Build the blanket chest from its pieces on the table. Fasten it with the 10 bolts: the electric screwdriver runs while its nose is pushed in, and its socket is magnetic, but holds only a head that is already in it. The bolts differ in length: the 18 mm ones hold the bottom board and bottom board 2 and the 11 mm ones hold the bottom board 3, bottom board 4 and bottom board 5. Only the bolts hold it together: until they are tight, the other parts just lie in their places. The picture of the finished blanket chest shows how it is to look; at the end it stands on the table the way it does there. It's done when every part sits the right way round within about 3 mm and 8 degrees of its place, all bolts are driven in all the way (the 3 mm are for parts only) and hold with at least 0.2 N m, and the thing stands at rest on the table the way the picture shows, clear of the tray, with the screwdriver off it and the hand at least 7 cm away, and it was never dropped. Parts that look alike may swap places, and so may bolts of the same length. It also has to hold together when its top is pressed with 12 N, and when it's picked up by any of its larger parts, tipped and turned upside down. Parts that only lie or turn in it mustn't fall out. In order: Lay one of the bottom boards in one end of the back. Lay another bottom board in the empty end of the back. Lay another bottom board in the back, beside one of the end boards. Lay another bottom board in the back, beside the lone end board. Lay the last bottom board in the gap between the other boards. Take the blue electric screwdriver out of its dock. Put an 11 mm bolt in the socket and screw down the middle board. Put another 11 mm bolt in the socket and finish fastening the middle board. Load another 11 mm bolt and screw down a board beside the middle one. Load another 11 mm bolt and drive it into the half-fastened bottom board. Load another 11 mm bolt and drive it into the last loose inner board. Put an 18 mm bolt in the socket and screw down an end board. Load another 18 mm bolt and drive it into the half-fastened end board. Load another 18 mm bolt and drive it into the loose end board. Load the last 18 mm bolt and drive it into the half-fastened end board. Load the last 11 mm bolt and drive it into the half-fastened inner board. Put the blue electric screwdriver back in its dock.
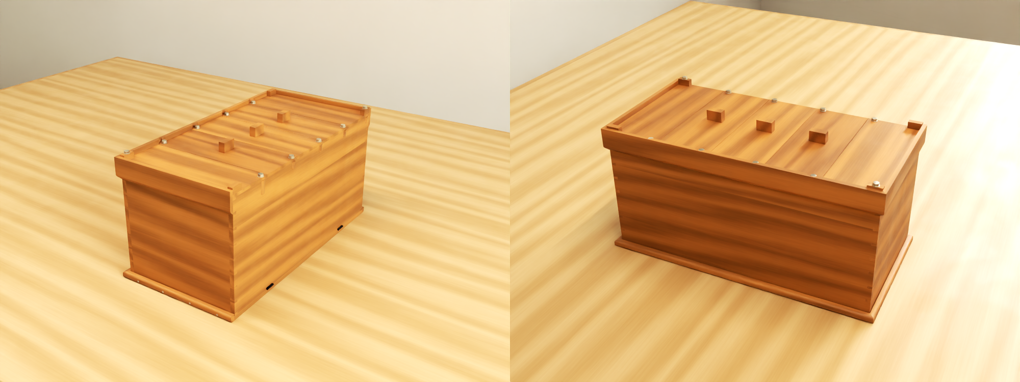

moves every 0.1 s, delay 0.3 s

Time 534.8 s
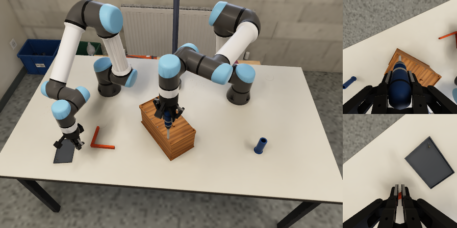C552 R378781413495599490419502558007 L498715411499600498410500544034

R467516492485491509500
R469515492486492507500
R472512493488493506500
R477508495491495505500
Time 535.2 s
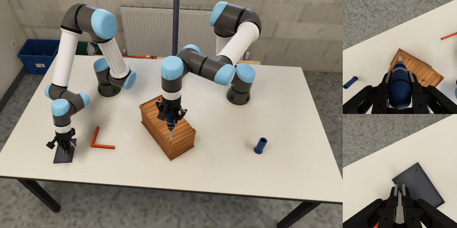C552 R364787409486595471412501548007 L500716410499600498410500545034

R485505497494497503500
R492503499496498502500
hold
hold
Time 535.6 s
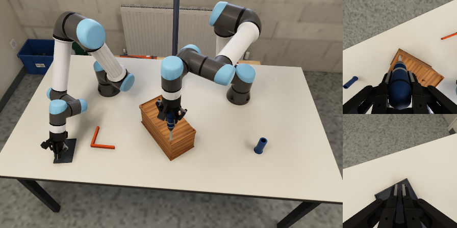C552 R351792406481587453407500538007 L500716410499600498410500544034

hold
hold
hold
hold
hold
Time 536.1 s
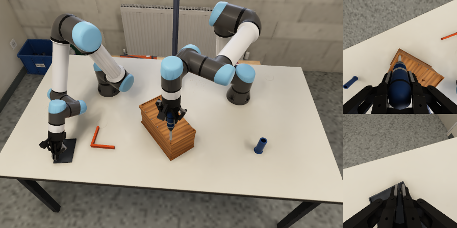C552 R350793406481585451407500537007 L500716410499600498410500544034

hold
hold
hold
hold
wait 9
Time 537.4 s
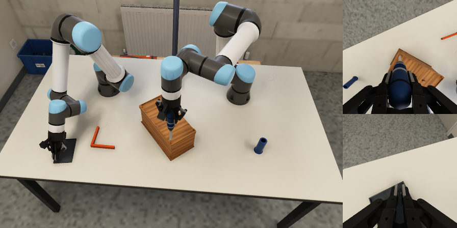C552 R350793406481585451407500537007 L500716410499600498410500544034

R500500500501500500505
R500499500502500499500
R500498501505500497500
R500498502509500496500
R501497503513500495500
R501496504516500494500
